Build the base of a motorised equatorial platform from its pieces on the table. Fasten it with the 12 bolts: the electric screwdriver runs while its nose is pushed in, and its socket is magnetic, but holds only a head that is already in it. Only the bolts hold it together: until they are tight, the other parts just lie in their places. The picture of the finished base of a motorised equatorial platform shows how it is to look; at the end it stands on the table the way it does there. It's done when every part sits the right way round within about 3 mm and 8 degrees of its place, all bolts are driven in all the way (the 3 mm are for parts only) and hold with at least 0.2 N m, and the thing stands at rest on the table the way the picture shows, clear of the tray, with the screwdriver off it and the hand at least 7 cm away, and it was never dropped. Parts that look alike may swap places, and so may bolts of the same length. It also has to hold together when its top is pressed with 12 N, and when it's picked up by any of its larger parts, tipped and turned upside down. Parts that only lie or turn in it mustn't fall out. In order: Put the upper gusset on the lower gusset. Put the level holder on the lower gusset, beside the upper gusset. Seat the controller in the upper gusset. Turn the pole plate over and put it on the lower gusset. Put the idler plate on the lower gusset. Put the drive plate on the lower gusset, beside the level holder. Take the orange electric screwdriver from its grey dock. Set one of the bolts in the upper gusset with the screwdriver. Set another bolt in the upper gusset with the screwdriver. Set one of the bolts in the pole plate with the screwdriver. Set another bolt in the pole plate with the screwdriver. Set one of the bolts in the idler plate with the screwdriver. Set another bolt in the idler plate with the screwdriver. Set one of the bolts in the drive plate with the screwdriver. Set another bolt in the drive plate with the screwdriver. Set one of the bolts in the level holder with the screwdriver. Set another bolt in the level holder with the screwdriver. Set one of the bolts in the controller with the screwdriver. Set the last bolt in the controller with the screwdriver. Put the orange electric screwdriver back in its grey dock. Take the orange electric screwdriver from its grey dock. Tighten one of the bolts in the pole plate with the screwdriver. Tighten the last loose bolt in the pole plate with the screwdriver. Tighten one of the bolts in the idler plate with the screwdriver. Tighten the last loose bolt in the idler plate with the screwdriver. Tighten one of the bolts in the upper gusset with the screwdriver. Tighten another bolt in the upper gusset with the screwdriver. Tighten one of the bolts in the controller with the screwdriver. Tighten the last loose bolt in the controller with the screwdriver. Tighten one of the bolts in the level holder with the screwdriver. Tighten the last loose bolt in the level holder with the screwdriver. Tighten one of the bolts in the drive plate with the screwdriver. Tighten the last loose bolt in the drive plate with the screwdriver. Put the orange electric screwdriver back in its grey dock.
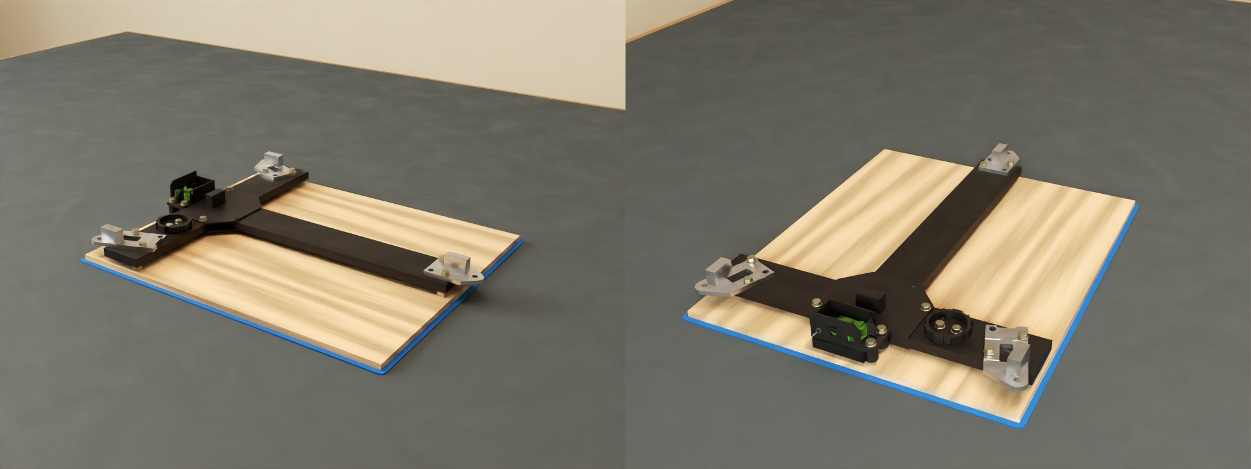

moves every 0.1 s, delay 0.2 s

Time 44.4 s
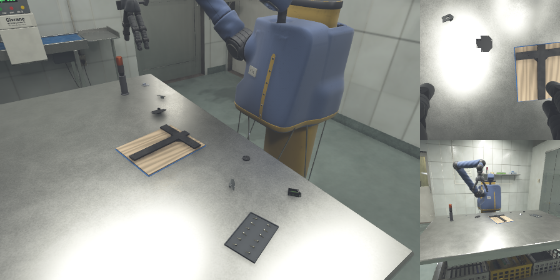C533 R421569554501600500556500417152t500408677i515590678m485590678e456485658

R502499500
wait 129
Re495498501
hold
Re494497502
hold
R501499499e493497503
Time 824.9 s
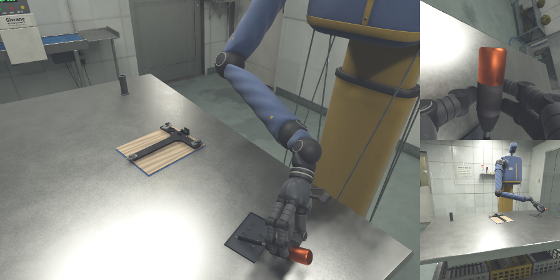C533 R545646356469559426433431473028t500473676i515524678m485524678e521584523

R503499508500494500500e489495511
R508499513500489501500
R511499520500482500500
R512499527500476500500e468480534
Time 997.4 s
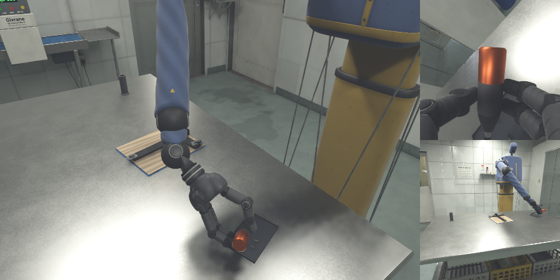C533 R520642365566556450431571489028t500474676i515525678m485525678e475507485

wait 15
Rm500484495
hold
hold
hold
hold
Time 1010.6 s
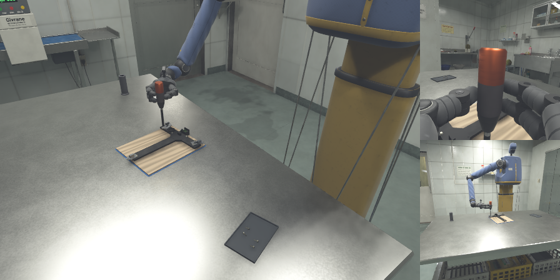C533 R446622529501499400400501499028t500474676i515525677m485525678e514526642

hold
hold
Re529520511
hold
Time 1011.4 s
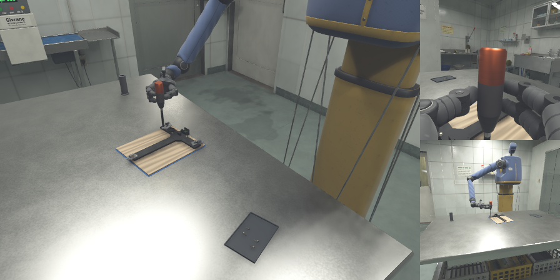C533 R447622529501499400400501499028t500474676i515525678m485525678e521529645

R504486497
R505490497
hold
hold
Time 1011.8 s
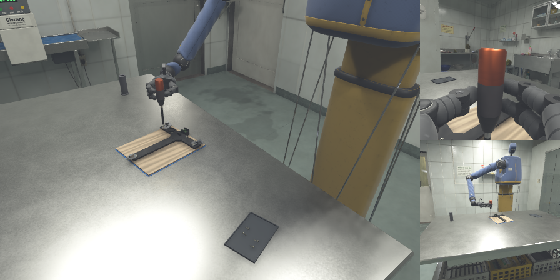C533 R447618529501499400400501499028t500474676i515525678m485525678e521525648

R501498500
hold
hold
hold
hold
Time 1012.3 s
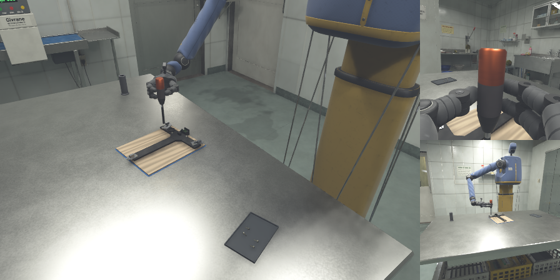C533 R448617528501499400400501499028t500474676i515525678m485525678e521525648

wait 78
Ri500485496
hold
hold
Ri500484495
hold
hold
hold
hold
hold
hold
hold
hold
hold
hold
hold
hold
hold
hold
hold
hold
hold
hold
hold
hold
hold
hold
hold
hold
hold
hold
hold
hold
hold
hold
hold
hold
hold
hold
hold
hold
hold
hold
hold
hold
hold
hold
hold
hold
hold
hold
hold
hold
hold
hold
hold
hold
hold
hold
hold
hold
R501496499
R502493498
R505491493501500501500m500485495
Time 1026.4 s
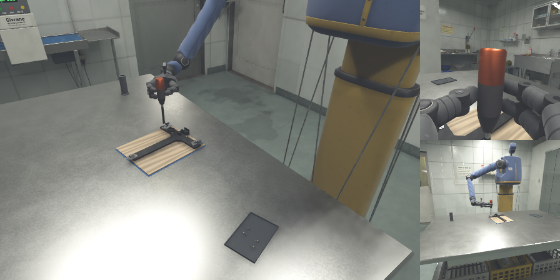C533 R448617528501499400400501499028t500474676i515525678m485525678e521525648

R509491487503499502500
R514491479504498503500
R519491471505498504500
R522494465507498504500
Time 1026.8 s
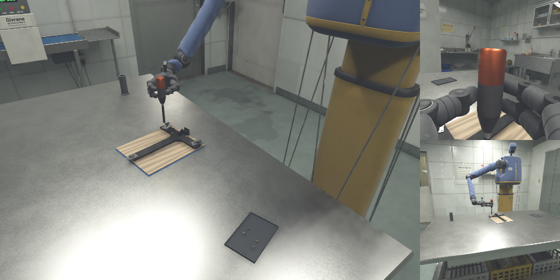C533 R450614524502502400400499498028t500474676i515525678m485525678e519520649

R526497460508498505500
R527499458508498506500
R527500459508498505500e489498493
R528501460508497505500
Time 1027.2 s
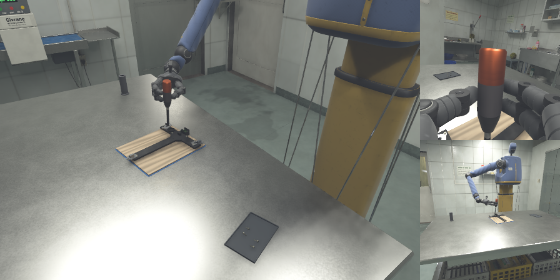C533 R458613510504510401400493496028t500474676i515525678m485525678e516516648

R528500459509497505500
R528501459509497505500
R527502458508497505500
R526501457508496505500
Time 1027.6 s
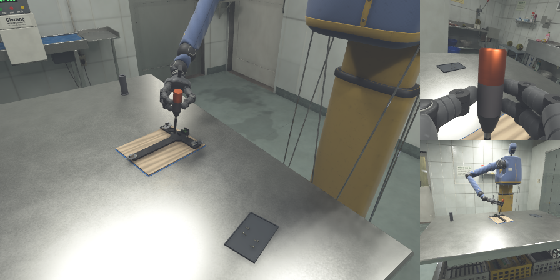C533 R471615490506524403401486491028t500474676i515525678m485525678e512518644

R526501457508496505500
R527501458508496505500e490515480
R528501459508496504500
R527500459508496504500
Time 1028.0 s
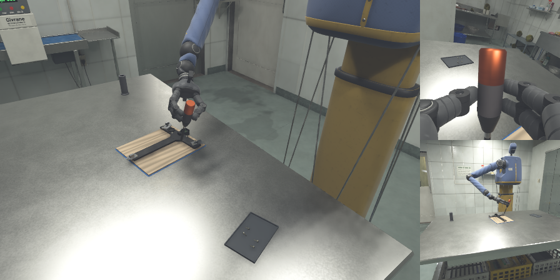C533 R481617473508534406403481485028t500474676i515525678m485525678e510524639

R528502460508496504500
R526502461508496505500
R527503461507496505500e488521469
R526504458507495504500
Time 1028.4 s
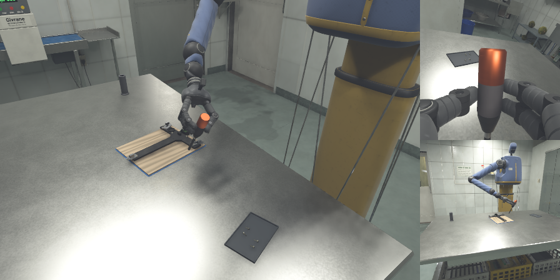C533 R494619453511546412406476475028t500474676i515525678m485525678e505536625

R526503457508495504500
R526502457508495504500
R526502458507495503500
R526503459507495503500e487518452
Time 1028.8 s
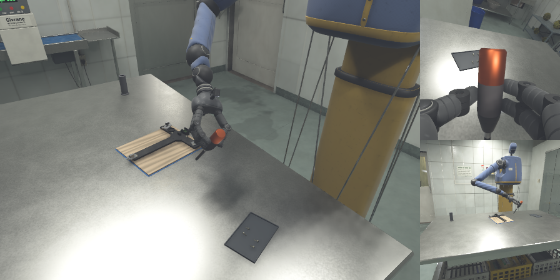C533 R505622434514556419410473466028t500474676i515525678m485525678e499547607

R527504459508495503500
R526504458508494504500
R527504458507494504500
R527503458507495503500e491511442
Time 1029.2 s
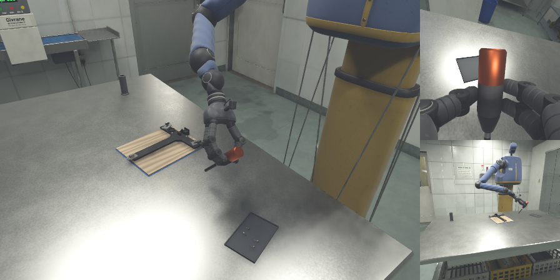C533 R516625416517565426414474457028t500474676i515525678m485525678e495556585

R526504459508495503500
R526503459508494503500
R527503460507494503500
R527502458507494503500e498501435
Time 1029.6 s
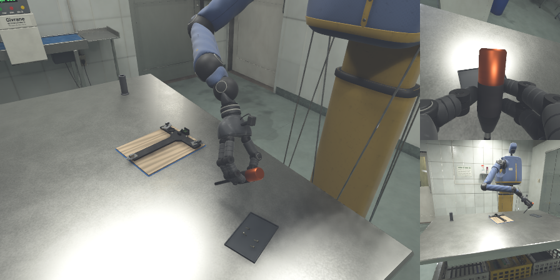C533 R526627400520572434418475448028t500474676i515525678m485525678e492560565

R527502457507494502500
R526502457507494502500
R528504458507493502500e506495432
R528504458507493502500
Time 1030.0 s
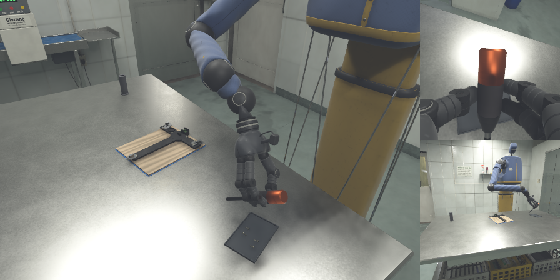C533 R537630382523579443425478438028t500474676i515525678m485525678e492562537

R527503458507494502500
R525504461506494502500e514490437
R523504463506494502500
R519506469505495502500
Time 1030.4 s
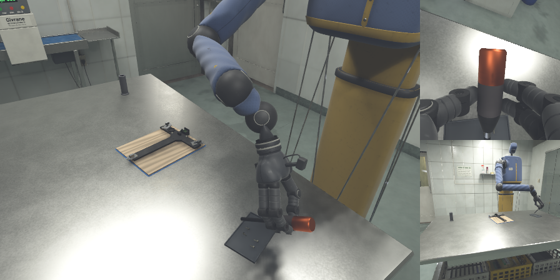C533 R550633361526586456433483428028t500474676i515525678m485525678e498559501

R516508476504497501500
R510508485502498501500
R506508493501499501500
R503507497
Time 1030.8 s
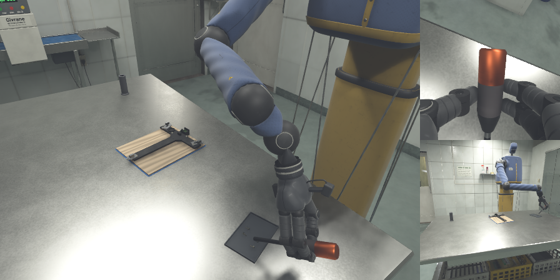C533 R557637350528589463438488423028t500474676i515525678m485525678e504556486

R501504499500500501500
R500501500
hold
Ri500484494
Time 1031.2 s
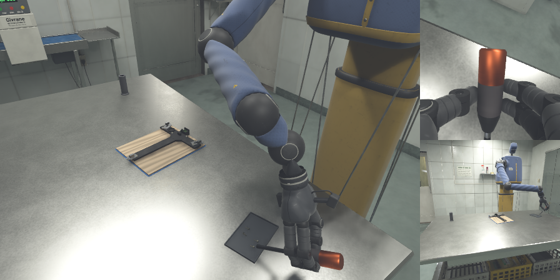C533 R558641347527589464439488422028t500474676i515525678m485525678e506557483

hold
hold
hold
Ri500484495
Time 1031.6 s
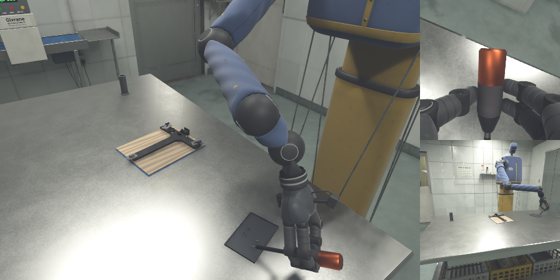C533 R558641347527589464439488422028t500474676i515524678m485525678e506557483

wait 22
R501499500
R501502502
R502505504501501501500
R502506505e500500500
R502506504
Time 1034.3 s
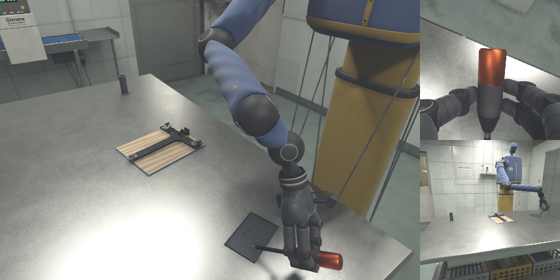C533 R558642348527589464439488422028t500474676i515524678m485525678e507557484

R501505503
R501504502
R500500501
R499499502
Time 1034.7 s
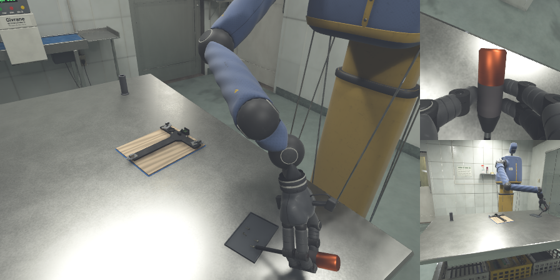C533 R558645349526590465438488422028t500474676i515524678m485525678e507558484

R498498503
R498498503
R499498502
R499499501
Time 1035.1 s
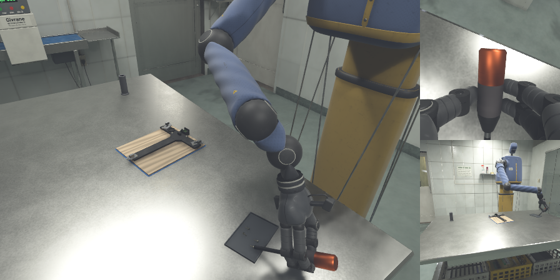C533 R557645350526590465438488422028t500474676i515524678m485525678e506558485

R498499502
R496498503
R495498504
R494498505
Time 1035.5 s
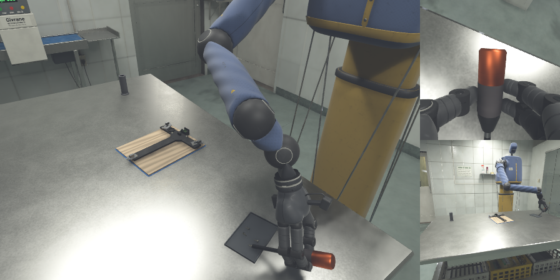C533 R556646351526590465438488422028t500474676i515524678m485525678e506558486

R492498506
R491498506
R491499507
R492499507
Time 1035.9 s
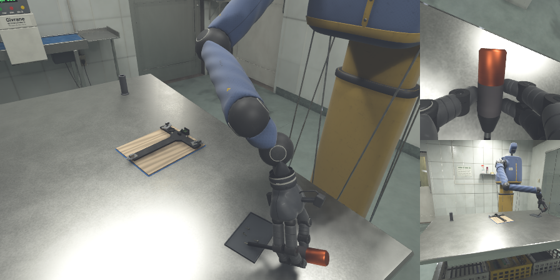C533 R553645353526590465438488422028t500474676i515524678m485525678e504558489

R493499506
R493499505
R494499505
R496499504e495497502
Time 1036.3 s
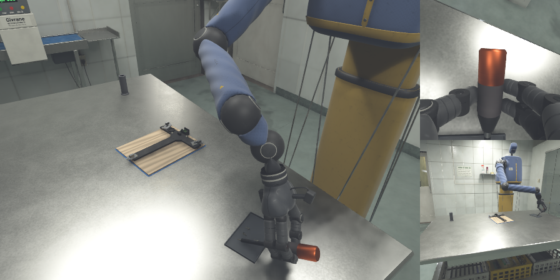C533 R549646356526590465438488422028t500474676i515524678m485525678e502558492

R497499504
R498499505500498500500
R503498510500493500500
R508498516501487500500t500522491
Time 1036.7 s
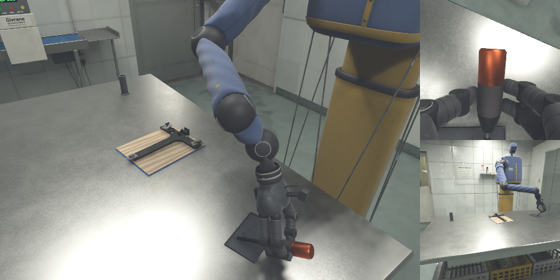C533 R546646359526590465438488422028t500474676i515524678m485525678e500557495

R511497523500481500500
R511497527500477500500
R508498529501475500500
R504499529501474500500t500521492e489483495
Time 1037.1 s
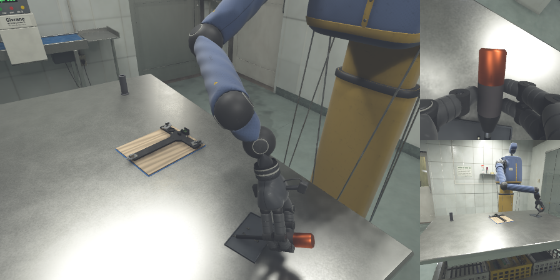C533 R549646365532590470453487412028t500474676i515524678m485525678e498555496

R501499531501472500500
R498498531501471500500
R496498528501472500500
R495499525501475500500e489474484
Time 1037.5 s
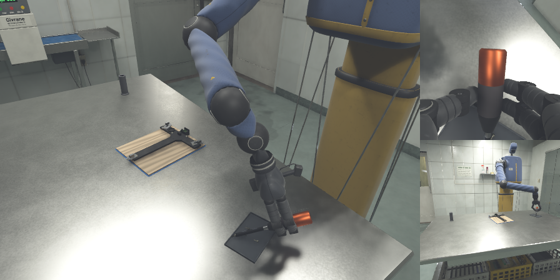C533 R551646380542590487496487401028t500474676i515524678m485525678e492548495

R492498520501477500500e485463479
R489497517501479500500e486458476
R489497510501485500500e491466478
R491498503501491500500e496477482
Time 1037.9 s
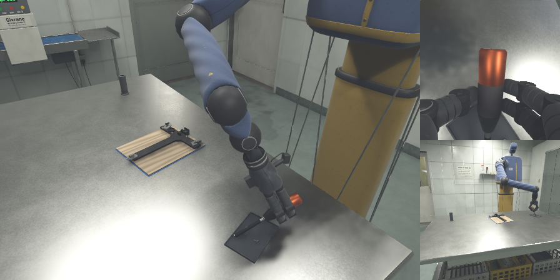C533 R548646391543590502532487406028t500474676i515524678m485525678e486534488

R494499499501495500500e499484485
R495498496e500487488
R497499496500499500500
R498499497
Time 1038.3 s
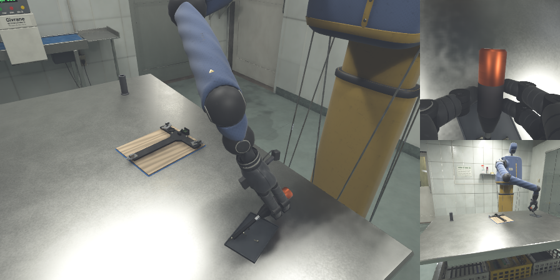C533 R545646393543590508544487411028t500474676i515524678m485525678e484527483

hold
hold
hold
hold
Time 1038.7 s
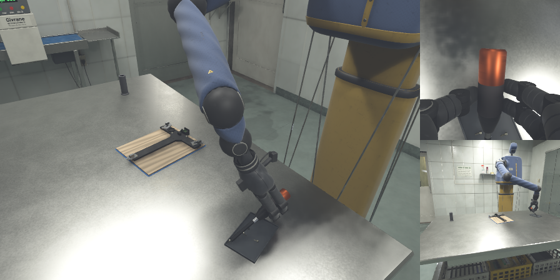C533 R543646392543590509544487411028t500474676i515525678m485525678e485526482

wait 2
R501498499
R500498499
R500498498
R499498498
hold
R499498499
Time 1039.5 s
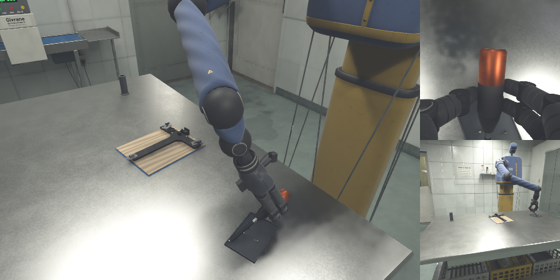C533 R543646391543590509544487411028t500474676i515525678m485525678e485526481

hold
R501498500
hold
hold
hold
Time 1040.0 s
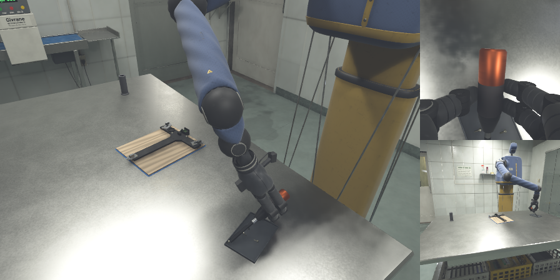C533 R542646391543590509544487411028t500474676i515525678m485525678e485525481

hold
hold
hold
hold
hold
hold
Ri500483494
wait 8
R501499501497501498500
R501499502492504495500
R501499503488506493500
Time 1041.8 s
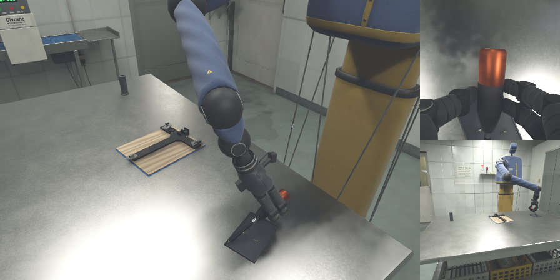C533 R542646391544590508544487411028t500474676i515525678m485525678e485525481

R500499503487506493500
R500499503487507492500
R501499501487507492500
R501500501487507492500
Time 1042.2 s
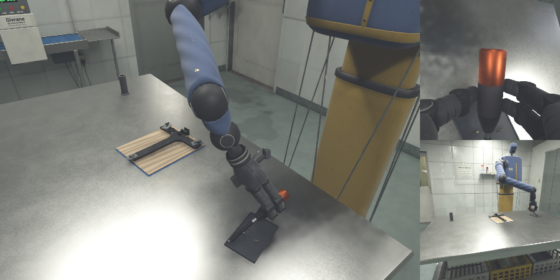C533 R542646392553584487533466412028t500474676i515524678m485525678e479533502

R501499501487507492500
R501499503487507492500
R501499502487507492500
R500500502486508492500e507520541
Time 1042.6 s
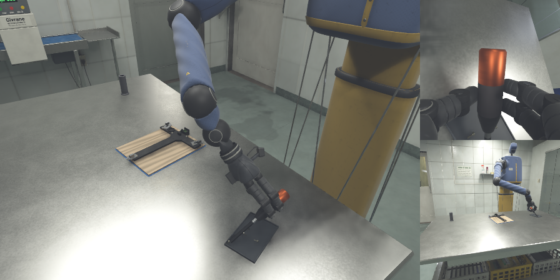C533 R542646391559575469521449417028t500474676i515524678m485525678e479540517

R501500502486508492500
R500499502490505494500
R499499503495500498500
R497498503498498500500
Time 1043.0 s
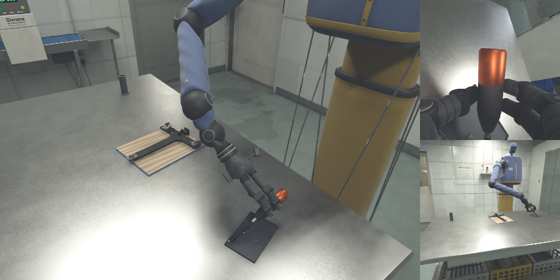C533 R542646392563560449506432427028t500474676i515524678m485525678e483550536

R497498503499497500500
R499499502502497501500
R500498500506496503500
R501498498509495506500
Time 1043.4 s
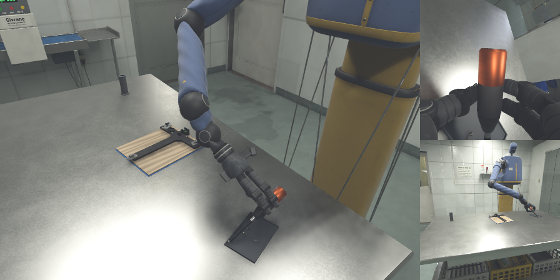C533 R541646393564559451508431428028t500474676i515524678m485525678e482549536

R501497497512493508500
R503497498513492509500
R502497498514492509500
R502497498514492509500
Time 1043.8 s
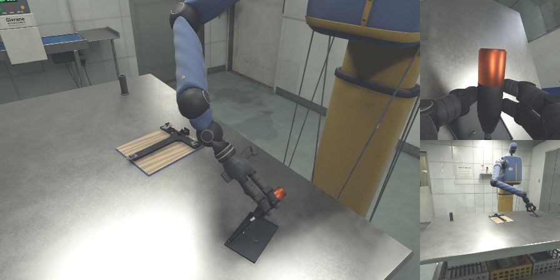C533 R541646393561572467522445420028t500474676i515524678m485525678e479541522

R502496497514492510500
R501496497514492510500
R501497497515492509500e508476442
R502498498515492509500
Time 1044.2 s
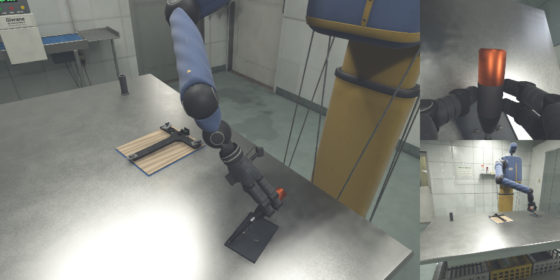C533 R541646393555583487536463414027t500474676i515524678m485525678e479534507

R502497498514492510500
R502497498514492510500e522476441
R503497498515492510500e526471436
R503497498514492510500e531469435
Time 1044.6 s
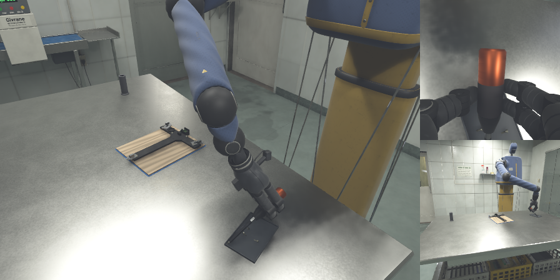C533 R541647393542590513550489414027t500474676i515524678m485525678e485523478

R502498498514492510500e537472436
R502498497514492510500e543475436
R503499497514493509500e550481438
R502497498513493509500e551484446
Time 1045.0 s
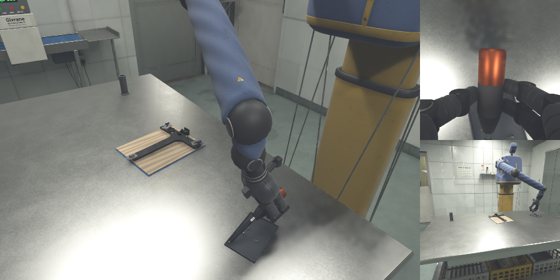C533 R541647392529590532559510420027t500474676i515524678m485525678e495513459

R502497498510494508500e548488456
R501498499504497504500
R500497501498501499500e496495502
R498499503493504495500m500485496
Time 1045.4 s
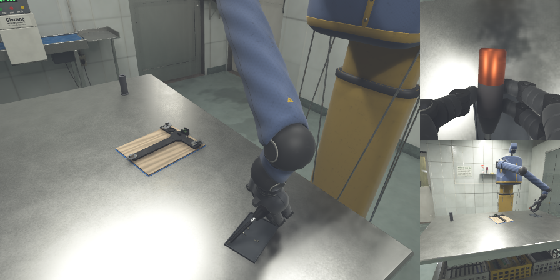C533 R542647392516586549563529428027t500474676i515524678m485525678e513506437

R498498503490506493500
R498497503488507492500
R499497502488507492500
R500497502489506493500e466511541
